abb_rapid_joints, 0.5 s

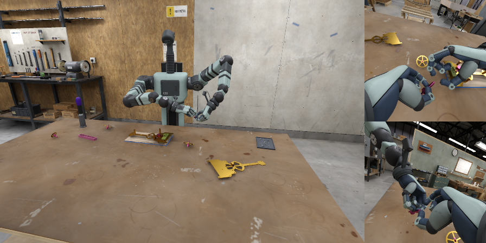R joints 72 14 113 87 40 0 -70, 485 175 138, -27 63 -72, 65 68 34, 8, tips 14 25 90, 15 54 91, 6 37 62, -9 34 56. L joints 146 41 -1 114 -17 -18 9, 478 188 116, -19 -81 -55, -92 -4 38, 0, tips 15 -30 90, 16 -44 92, 5 -37 55, -8 -35 48. Torso joints 608. Base. Camera 1662 139 526, -94 -3 -34, -3 100 0
T_ROB_R: MoveAbsJ [71.9,14.2,112.6,86.7,39.9,0.5,-70.1], vmax, fine, tool0;
T_ROB_R: g_MoveTo 8.1;
T_ROB_R: Set_thumb [14.5,24.8,90.3];
T_ROB_R: Set_index [14.9,54.4,91.4];
T_ROB_R: Set_middle [5.5,36.7,61.9];
T_ROB_R: Set_ring [-8.6,34.0,55.5];
T_ROB_L: MoveAbsJ [145.6,40.6,-1.0,114.1,-17.0,-18.1,8.7], vmax, fine, tool0;
T_ROB_L: g_MoveTo 0.0;
T_ROB_L: Set_thumb [15.0,-30.1,90.4];
T_ROB_L: Set_index [15.8,-43.7,91.7];
T_ROB_L: Set_middle [5.2,-36.7,55.3];
T_ROB_L: Set_ring [-8.2,-35.5,48.5];
Set_torso [608.2];
Set_base [0.0,0.0,0.0];

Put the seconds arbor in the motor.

T_ROB_R: MoveAbsJ [68.2,13.4,112.1,86.3,35.3,0.4,-71.7], vmax, fine, tool0;
T_ROB_R: Set_thumb [14.8,24.5,90.0];
T_ROB_R: Set_index [14.8,54.5,91.5];
T_ROB_R: Set_middle [5.5,37.2,61.7];
T_ROB_R: Set_ring [-8.6,34.0,55.6];
T_ROB_L: g_MoveTo 0.2;
T_ROB_L: Set_thumb [14.7,-33.6,88.3];
T_ROB_L: Set_index [16.1,-40.8,89.8];
T_ROB_L: Set_middle [5.1,-36.7,56.0];
T_ROB_L: Set_ring [-8.2,-34.7,49.1];
Set_base [-0.1,-0.1,0.0];
